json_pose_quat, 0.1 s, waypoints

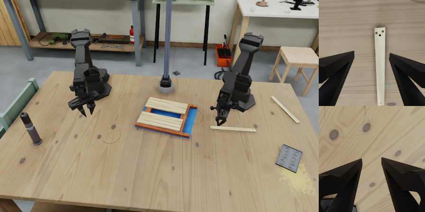R 432 -371 146, 0 0 -100, 71 -70 0, 27. L 353 315 79, 1 0 -100, -99 11 0, 50. Camera 1300 84 1005, -74 -7 -66, -10 100 0
{"right": {"position": [0.432, -0.371, 0.146], "rotation": [0.002, 0.923, 0.386, -0.001], "gripper": 0.027}, "left": {"position": [0.353, 0.315, 0.079], "rotation": [0.002, -0.667, 0.745, -0.001], "gripper": 0.050}}

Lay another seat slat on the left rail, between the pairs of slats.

{"right": {"position": [0.431, -0.371, 0.146], "rotation": [0.001, 0.920, 0.392, -0.002], "gripper": 0.028}, "left": {"position": [0.339, 0.425, 0.070], "rotation": [0.000, -0.690, 0.724, 0.001], "gripper": 0.056}}
